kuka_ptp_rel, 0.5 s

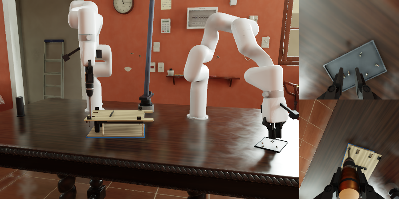R joints 29 4 -5 105 0 71 83, 517 -129 274, 1 0 -100, -86 -52 -1, 34. L joints -64 17 20 133 -10 21 -1, 419 662 51, 14 9 -99, 57 -82 0, 26. Camera 1505 368 386, -96 -22 -19, -22 97 1

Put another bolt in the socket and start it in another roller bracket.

R: PTP_REL {A1 -0.01, A2 0.41, A3 0.01, A4 -0.66, A5 0.04, A6 0.25, A7 0.00}
R: GRIP(23.8)
